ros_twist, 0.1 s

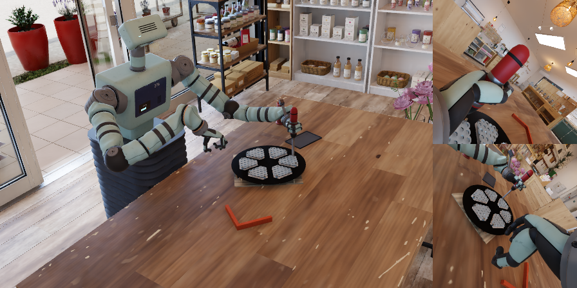R 503 -59 166, 0 0 -100, 64 77 0, 18, tips 14 18 91, 14 60 92, 5 36 62. L 668 197 180, -1 -100 3, -100 0 -2, 0, tips 30 -55 86, 16 -30 60, 5 -29 59. Base. Camera 1446 -1197 1007, -56 68 -48, 79 60 -7

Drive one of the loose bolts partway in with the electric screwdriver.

right_twist: {linear: {x: 0.000, y: 0.000, z: 0.000}, angular: {x: 0.00, y: 0.00, z: 0.00}}
right_gripper: {position: 0.018}
right_thumb: {thumb_x: 0.000, thumb_y: 0.000, thumb_z: 0.000}
right_index: {index_x: 0.000, index_y: 0.000, index_z: 0.000}
right_middle: {middle_x: 0.000, middle_y: 0.000, middle_z: 0.000}
left_twist: {linear: {x: -0.001, y: 0.000, z: 0.010}, angular: {x: 0.00, y: 0.00, z: 0.00}}
left_gripper: {position: 0.000}
left_thumb: {thumb_x: 0.000, thumb_y: 0.000, thumb_z: 0.000}
left_index: {index_x: 0.000, index_y: 0.000, index_z: 0.000}
left_middle: {middle_x: 0.000, middle_y: 0.000, middle_z: 0.000}
cmd_vel: {linear: {x: 0.000, y: 0.000}, angular: {z: 0.00}}
